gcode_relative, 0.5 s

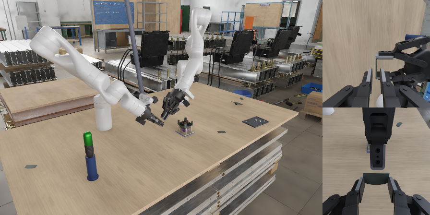R 404 -197 130, 0 74 -67, 100 0 0, 43. L 406 -144 156, 0 -67 -74, 1 -74 67, 14. Camera 1218 -855 645, -71 59 -38, 64 77 1

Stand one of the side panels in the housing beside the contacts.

T1 G91 G1 X-0.1 Y-0.1 Z0.0 A0.0 B0.0 C0.0 S34.0
T2 G91 G1 X-0.2 Y-2.6 Z-2.4
